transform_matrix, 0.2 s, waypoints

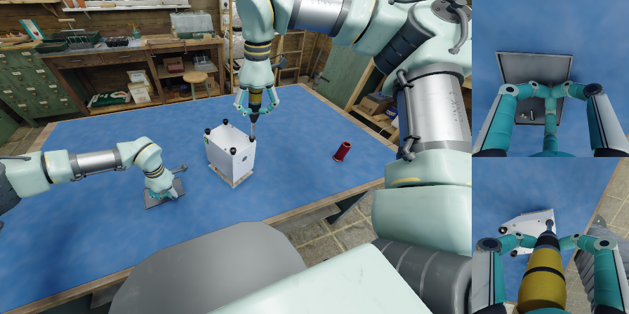R 494 -216 310, 4 -4 -100, -97 25 -5, 31, tips 0 -30 133, 21 9 132, -14 10 130. L 498 117 2, 0 0 -100, -77 -64 0, 0, tips 0 9 132, 6 -4 133, -6 -3 132. Base. Head -19 47. Camera 99 -25 575, 65 -22 -73, -32 -95 0
right matrix: -0.251 -0.967 0.036 0.494 -0.967 0.250 -0.042 -0.216 0.031 -0.045 -0.998 0.310; gripper: 0.031; thumb: 0.000 -0.030 0.133; index: 0.021 0.009 0.132; middle: -0.014 0.010 0.130
left matrix: 0.644 -0.765 0.000 0.498 -0.765 -0.644 -0.001 0.117 0.000 0.001 -1.000 0.002; gripper: 0.000; thumb: 0.000 0.009 0.132; index: 0.006 -0.004 0.133; middle: -0.006 -0.003 0.132
base: 0.000 0.000 0.000
head: -0.328 0.814

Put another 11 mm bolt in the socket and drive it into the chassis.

right matrix: -0.252 -0.968 0.019 0.495 -0.967 0.251 -0.040 -0.216 0.034 -0.029 -0.999 0.305; gripper: 0.016; thumb: 0.000 -0.014 0.124; index: 0.000 0.000 0.118; middle: 0.000 0.000 0.119
left matrix: 0.644 -0.765 -0.002 0.499 -0.765 -0.644 0.000 0.117 -0.001 0.001 -1.000 0.015; thumb: 0.000 0.006 0.130; index: 0.001 0.001 0.129; middle: -0.002 -0.001 0.129
head: -0.325 0.814
